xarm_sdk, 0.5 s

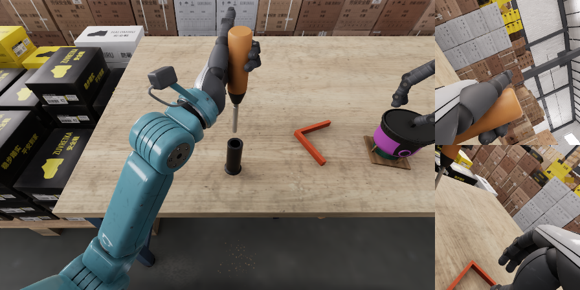R 478 -345 252, 19 9 -98, 89 41 21, 29, tips 15 25 124, 24 69 125, 6 69 125. L 515 -83 348, 16 -92 35, -99 -14 8, 0, tips 65 -96 78, 21 -33 84, 5 -31 74. Base. Head 0 50. Camera 187 0 500, 64 0 -77, 0 -100 0
right.set_servo_cartesian([478.3, -345.2, 252.3, 168.1, -0.2, 114.8])
right.set_gripper_position(260)
right.move_thumb(14.7, 24.8, 124.5)
right.move_index(23.8, 69.1, 125.5)
right.move_middle(6.4, 69.2, 125.4)
left.set_servo_cartesian([515.2, -82.9, 348.4, 13.5, -69.1, 85.6])
left.set_gripper_position(0)
left.move_thumb(64.9, -96.2, 78.1)
left.move_index(20.6, -32.9, 84.4)
left.move_middle(4.9, -30.9, 73.7)
base.move(0.0, 0.0, 0.0)
head.move(0.1, 49.9)

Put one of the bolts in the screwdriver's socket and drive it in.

right.set_servo_cartesian([477.8, -345.1, 252.7, 168.1, -0.1, 114.8])
right.set_gripper_position(261)
right.move_thumb(14.8, 25.0, 124.4)
right.move_index(23.9, 68.5, 125.6)
right.move_middle(6.3, 68.6, 125.4)
left.set_servo_cartesian([514.6, -82.8, 365.1, 13.7, -69.4, 85.5])
left.move_thumb(64.8, -95.8, 79.5)
left.move_index(20.9, -32.4, 74.5)
left.move_middle(5.5, -33.1, 64.0)
